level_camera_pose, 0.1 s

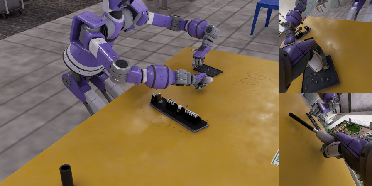R 315 890 1657, 53 84 11, 50 -41 76, 0, tips 35 64 102, 20 38 67, 5 37 67, -9 34 61. L 317 893 1933, 0 100 -1, 70 1 71, 0, tips 18 -41 105, 19 -53 107, 7 -45 63, -10 -43 56. Base. Camera 905, -2 48 88, 100 3 0
R579723664553584511550459576000t500500500i500500500m500500500r500500500 L579723733500600499570501571000t500500500i500500500m500500500r500500500 B500500500

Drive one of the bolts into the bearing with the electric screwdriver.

R579722664553584511550459576000t500502499i501509490m500509492r500510493 L580723733501600500568499573000t500499500i500502499m500500503r500500502
